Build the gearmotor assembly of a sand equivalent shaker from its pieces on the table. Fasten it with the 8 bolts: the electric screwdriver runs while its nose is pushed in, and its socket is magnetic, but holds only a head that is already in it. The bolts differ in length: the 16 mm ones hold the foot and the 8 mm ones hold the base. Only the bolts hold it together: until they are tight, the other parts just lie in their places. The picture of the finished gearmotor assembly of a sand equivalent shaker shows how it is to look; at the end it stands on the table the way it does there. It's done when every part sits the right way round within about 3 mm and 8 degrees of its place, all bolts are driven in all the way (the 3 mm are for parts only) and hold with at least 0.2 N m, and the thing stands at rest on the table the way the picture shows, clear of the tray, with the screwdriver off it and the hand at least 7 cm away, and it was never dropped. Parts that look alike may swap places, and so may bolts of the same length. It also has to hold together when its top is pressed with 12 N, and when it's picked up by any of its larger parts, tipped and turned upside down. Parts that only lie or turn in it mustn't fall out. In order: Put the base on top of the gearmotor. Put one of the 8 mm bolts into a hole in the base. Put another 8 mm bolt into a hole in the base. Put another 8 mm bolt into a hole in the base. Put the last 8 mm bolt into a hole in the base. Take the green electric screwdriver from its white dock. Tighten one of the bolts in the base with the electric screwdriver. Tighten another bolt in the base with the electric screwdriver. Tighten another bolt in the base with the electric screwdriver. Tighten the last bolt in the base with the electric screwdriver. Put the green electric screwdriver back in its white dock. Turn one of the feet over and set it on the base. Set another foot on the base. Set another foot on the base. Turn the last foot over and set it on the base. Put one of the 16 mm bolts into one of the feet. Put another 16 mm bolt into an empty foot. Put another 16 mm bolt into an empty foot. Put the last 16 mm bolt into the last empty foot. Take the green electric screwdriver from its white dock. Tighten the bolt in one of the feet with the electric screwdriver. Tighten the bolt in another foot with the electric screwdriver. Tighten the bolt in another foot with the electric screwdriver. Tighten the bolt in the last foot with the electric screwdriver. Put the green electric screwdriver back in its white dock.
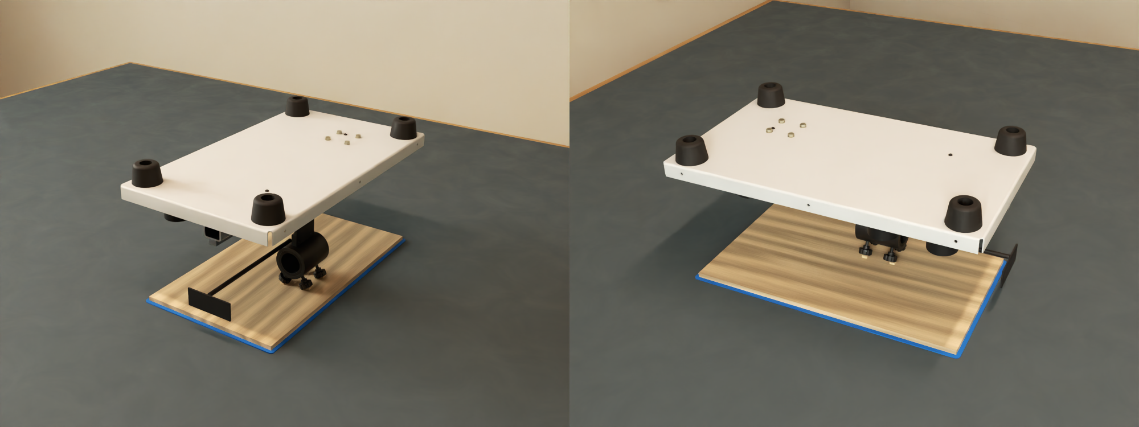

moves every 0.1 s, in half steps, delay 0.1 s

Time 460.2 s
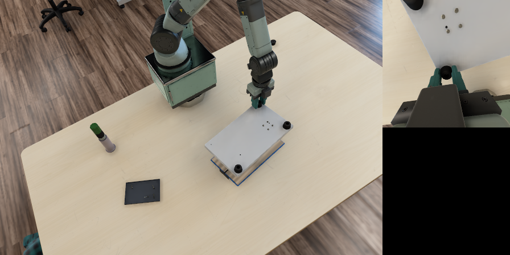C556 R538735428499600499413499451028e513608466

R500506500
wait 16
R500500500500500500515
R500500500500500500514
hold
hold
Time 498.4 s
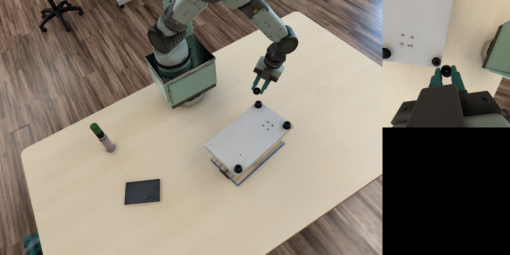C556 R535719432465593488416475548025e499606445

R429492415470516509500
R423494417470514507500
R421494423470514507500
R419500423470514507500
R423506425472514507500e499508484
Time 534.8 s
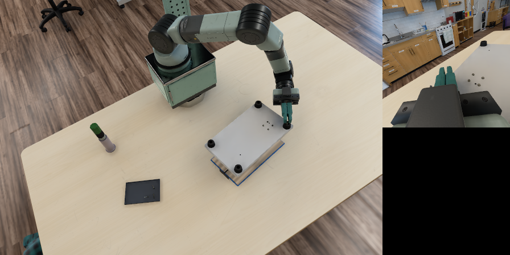C556 R561727399491514401401505510006e530647442

hold
hold
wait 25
R500500500500500500514
R500500500500500500504
hold
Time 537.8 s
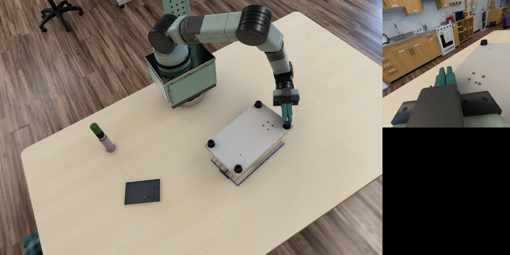C556 R561728399491514401401505510006e531648442

hold
hold
hold
hold
hold
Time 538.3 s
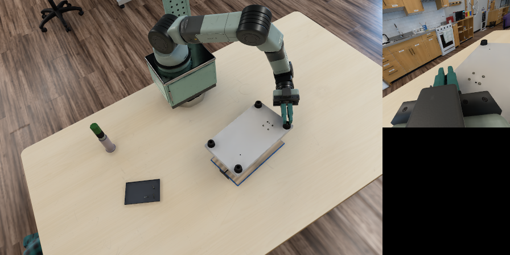C556 R561728399491514401401505510010e531648442

hold
hold
hold
hold
hold
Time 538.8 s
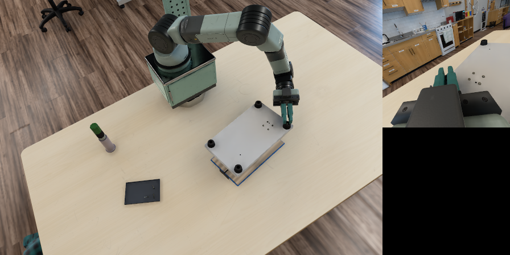C556 R561728399491514401401505510010e531648442

hold
hold
hold
hold
hold
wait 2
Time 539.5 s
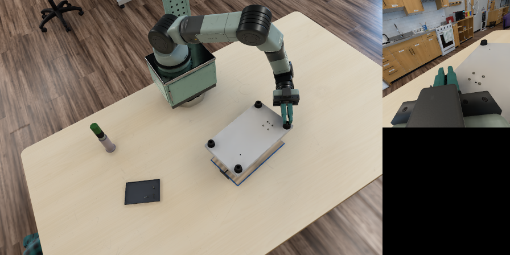C556 R561728399491514401401505510010e531648442

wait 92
R500498500
R500488500
R498474496
R487456486502502502500
R471444477506502506500
R449448466514504511500
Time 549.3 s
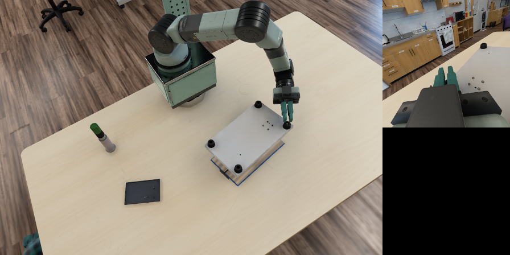C556 R560722397491514401401505510010e528643441

R428462455523506515504
R418478449527506519500
R416490449529506519500e426442461
R410496449531504519497
R408500452533502517500
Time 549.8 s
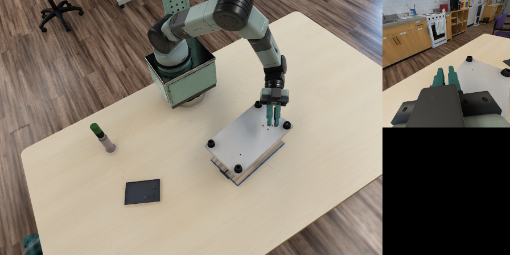C556 R541714386483532407402488514014e511624433

R408504454533502515500
R404506456531500513500
R402508458530498511500
R404510460530498509500e419466485
R404514460530496507500
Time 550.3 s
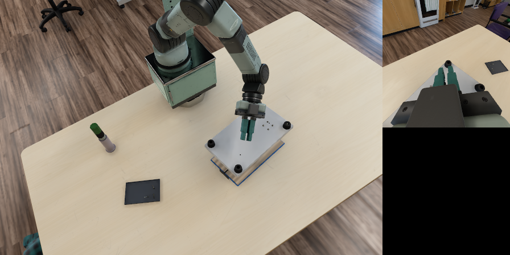C556 R516715373478555419404472507011e490611428

R404518462530494505500
R403520464528494503505
R403520468528494503500
R403522472526492501500e432490491
R405522476524490497500
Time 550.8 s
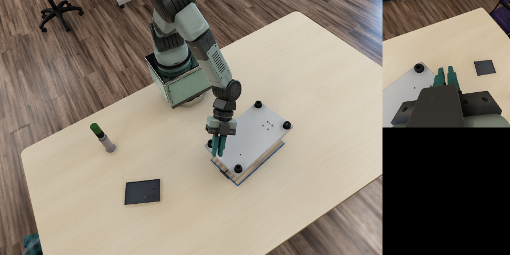C556 R489720363478574436406467494016e471605425

R403528480524490495500
R407530484522490495500
R407536488522490493500
R406540490520488491503e437514480
R407540488516488489500
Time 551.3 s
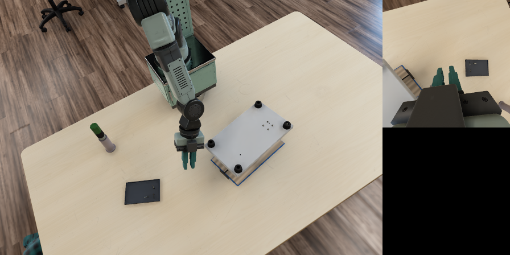C556 R464728358487587452406474478016e454605421

R409544486516488487497
R415550487514486487500
R416556493512486488500
R420562495509488486500
R430566493505488484500e413562473
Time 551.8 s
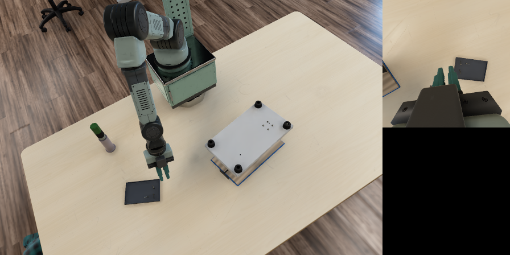C556 R439741355502593464408488464014e438614414

R440576494503488486500
R456576496502492490500
R474564499500496494500
R488550500500498498500
R498532498
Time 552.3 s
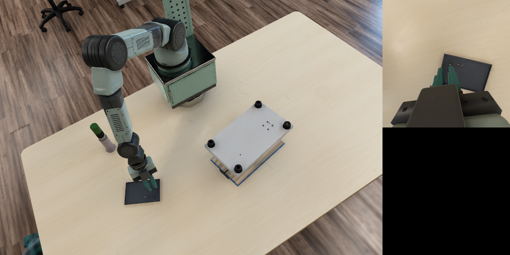C556 R425760354516593468411500455014e417632408

R502520500
R502508500
hold
R500500500
hold
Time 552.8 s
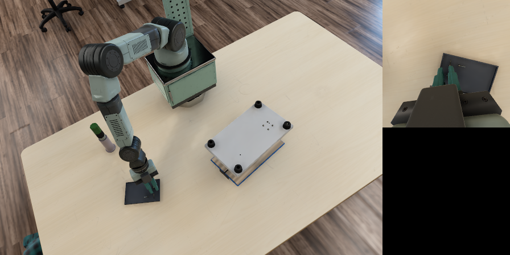C556 R425765354516593468411500455014e413636407

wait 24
R500502502500498500500
R498506504500496500500
R498510504500496500500
R498510500
R500510500
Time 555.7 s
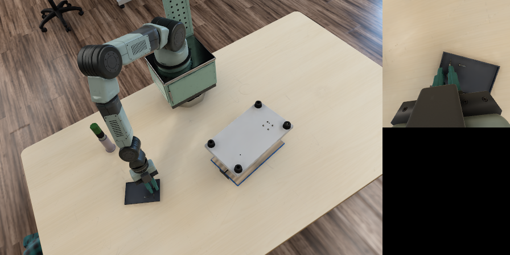C556 R425767354517593469412500453014e412637407

R500510502
R500510502
R502508500
R502504498
R502504498500500500486
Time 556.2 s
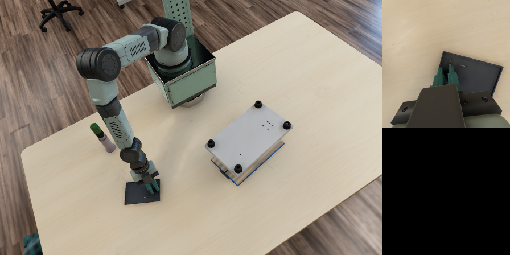C556 R425769354517594469412500453014e410640407

hold
hold
R500504500
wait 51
R500496500
R500484500
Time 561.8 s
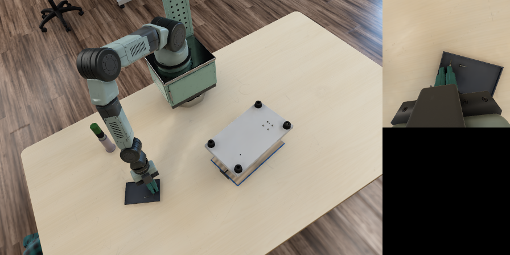C556 R425769354517593469412500453006e410640407

R504458502500494494500
R510434504500488488500
R516428505499482482500
R522434505499476478500
R526440507497472476500
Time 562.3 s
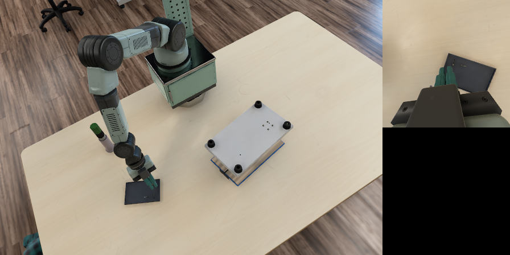C556 R427757355526592470416506446006e415630410

R530444511497472474500
R537446513497474472500
R541448514495474472500
R543450516493474472500
R547452516493476472500
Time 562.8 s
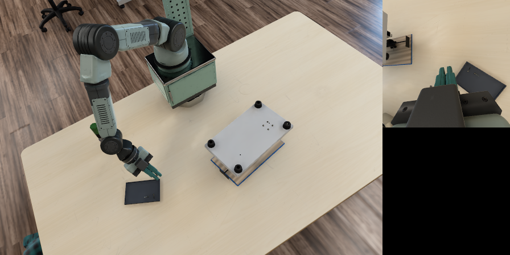C556 R436741358554581477436522426006e412625415

R551452516491476472500
R553452520491476472500
R553454524491476472500
R553456524491476470500e486506505
R555460524489478470500
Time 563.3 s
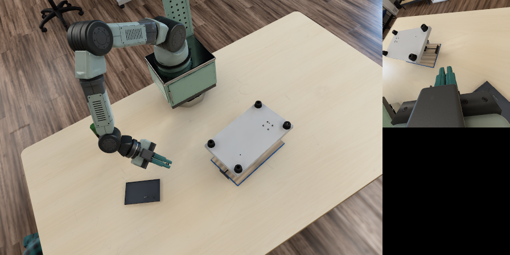C556 R450728363577562487461529412006e407624418

R555464526489480470500
R553468528487480468500
R551470530487480468500
R549476530487482470500
R553478532487484468500
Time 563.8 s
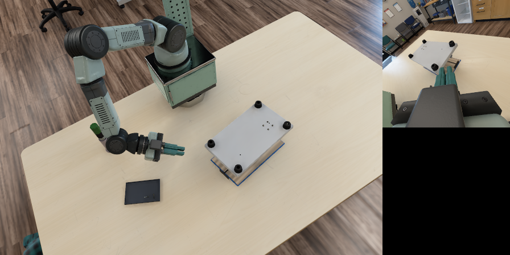C556 R465718371593537498487525404006e402629418

R553484532487484468500
R551490532487484470500
R551496534485486469500e487554478
R549500536485488469500
R545516534487488470500
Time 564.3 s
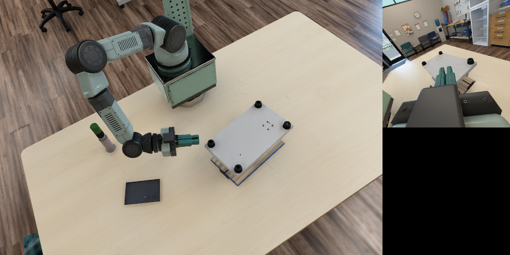C556 R479714380599509509508513401006e398642414

R543532530487490472500
R531538519491494482500
R514538505
R504532500500498498500
R500524500
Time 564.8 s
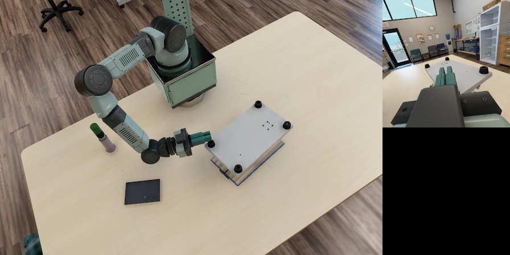C556 R488722386598491516516501401006e396660409

R500518500
R498514500
R498508500
hold
hold
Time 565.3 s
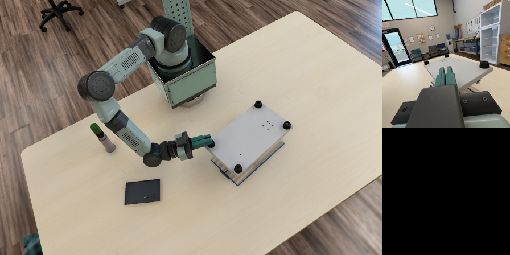C556 R488726386598490517517501401006e397665407

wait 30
R502502500
R502506498
R502508498
R500508500
hold
hold
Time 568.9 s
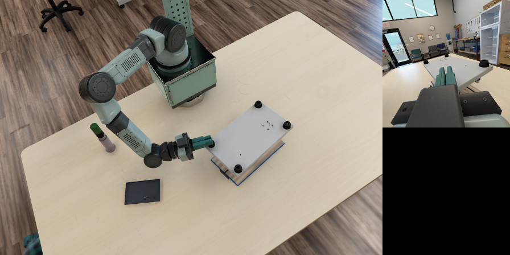C556 R488728386598490517517501401006e397666407

hold
hold
hold
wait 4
R498500498
hold
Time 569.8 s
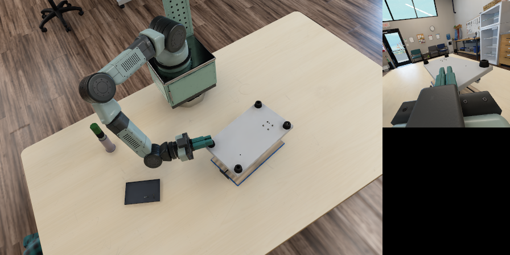C556 R488728386598489517517501401006e397666407

hold
R500502500
R500506500
R500508502
R500500500
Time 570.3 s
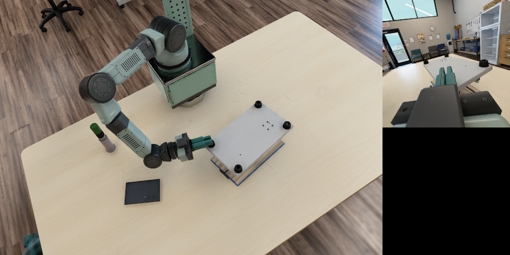C556 R488728385598489517517501401006e397666407

hold
hold
hold
hold
hold
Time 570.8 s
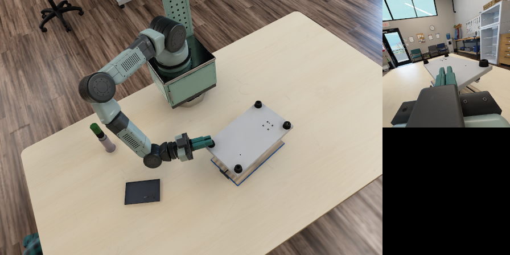C556 R488728386598490517517501401006e397666407

hold
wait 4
R502498502
hold
hold
hold
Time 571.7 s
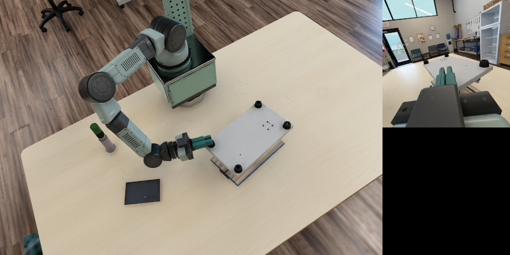C556 R488727386598490517517501401006e397666407

R498502500
R498506500
hold
hold
hold
hold
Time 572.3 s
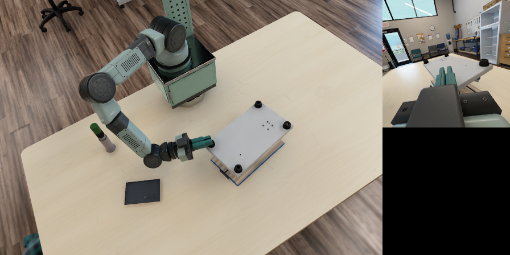C556 R488728386598490517517501401006e397667407

hold
hold
hold
hold
hold
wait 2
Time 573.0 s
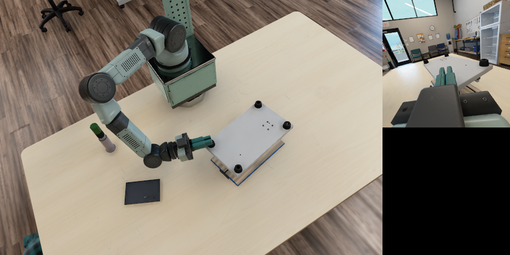C556 R488728386598490517517501401006e397667407

hold
hold
hold
hold
hold
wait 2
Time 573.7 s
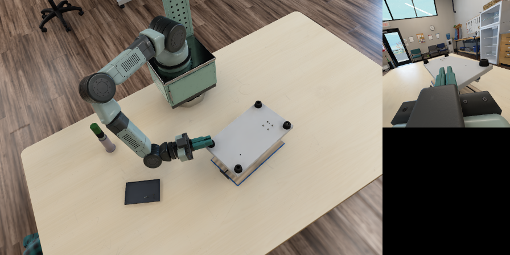C556 R488728386598490517517501401006e397667407

hold
hold
hold
hold
hold
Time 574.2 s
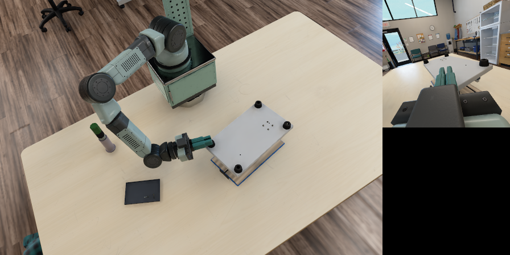C556 R488728386598490517517501401006e397667407

hold
hold
hold
hold
hold
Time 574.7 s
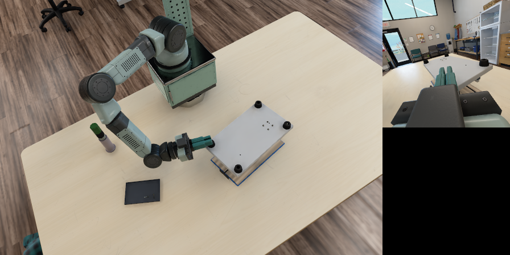C556 R488728386598490517517501401006e397667407

hold
hold
hold
R500502500500500500515
R500502500500500500504
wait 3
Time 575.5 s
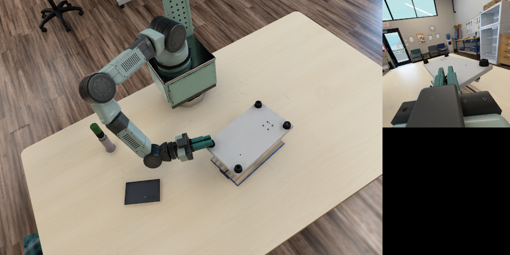C556 R488728386598490517517501401011e397667407

hold
hold
hold
hold
hold
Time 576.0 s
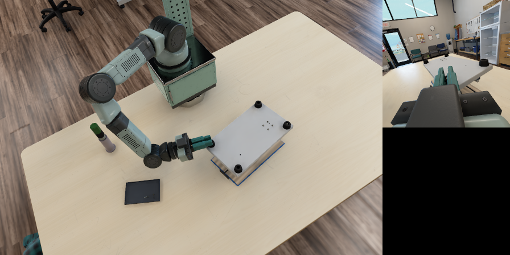C556 R488728386598490517517501401010e397667407

hold
hold
hold
hold
hold
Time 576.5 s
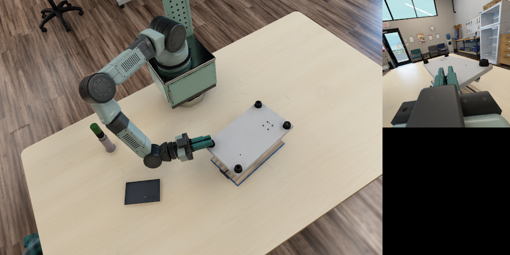C556 R488728386598490517517501401010e397667407

hold
hold
hold
hold
hold
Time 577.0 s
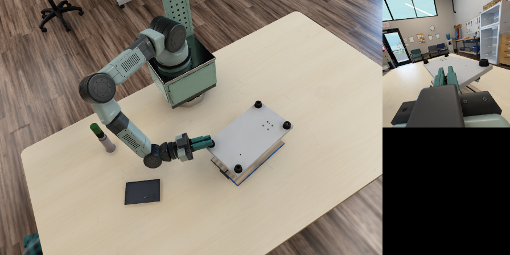C556 R488728386598490517517501401010e397667407

hold
hold
hold
hold
hold
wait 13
